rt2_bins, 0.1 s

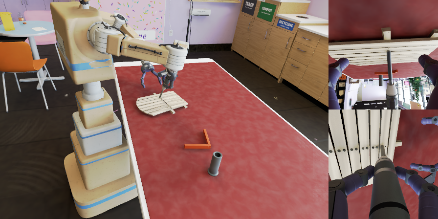R 404 -180 141, 4 46 -89, -1 89 46, 25, tips 0 -19 145, 0 23 146. L 394 -28 74, -3 -71 -71, 100 -5 1, 109, tips 0 63 146, 0 -62 147. Base. Camera -248 -1185 758, 45 70 -56, 86 -51 6

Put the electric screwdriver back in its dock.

0 129 128 131 128 128 128 234 128 128 128 128 128 128 128 128 128 128 128 128 35 128 128 128 128 128 128 128 128 128
